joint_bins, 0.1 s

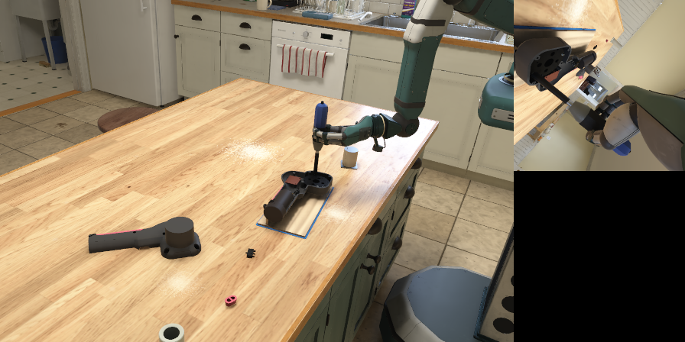R joints -42 59 121 -88 -89, 508 365 178, 99 9 -5, -9 100 -1, 26, tips 15 26 124, 24 67 125, 6 67 125. Torso joints 698. Base. Camera 85 1429 653, 44 -76 -47, -85 -52 4

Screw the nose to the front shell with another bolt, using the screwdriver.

128 129 127 128 128 29 128 128 128 128 128 128 128 128 128 128 128 128 128
